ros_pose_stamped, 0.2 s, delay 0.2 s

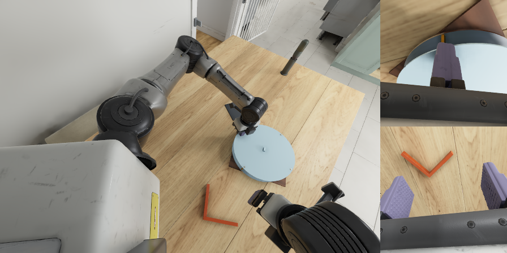R 363 39 274, 13 11 -98, 64 -77 0, 94. L 433 371 65, 1 -1 -100, 97 23 1, 0. Base. Camera 165 66 682, 4 50 -87, 100 -8 0
right_pose: {position: {x: 0.3627, y: 0.0386, z: 0.2742}, orientation: {x: -0.936, y: -0.341, z: -0.083, w: 0.031}}
right_gripper: {position: 0.0940}
left_pose: {position: {x: 0.4334, y: 0.3711, z: 0.0648}, orientation: {x: 0.619, y: 0.785, z: 0.000, w: 0.005}}
left_gripper: {position: 0.0000}
base: {forward: 0.0000, left: 0.0000, turn_left: 0.000}

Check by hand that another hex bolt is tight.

right_pose: {position: {x: 0.3622, y: 0.0381, z: 0.2738}, orientation: {x: -0.936, y: -0.341, z: -0.083, w: 0.031}}
left_pose: {position: {x: 0.4321, y: 0.3701, z: 0.0673}, orientation: {x: 0.619, y: 0.785, z: -0.003, w: 0.001}}
base: {forward: 0.0000, left: -0.0001, turn_left: 0.000}
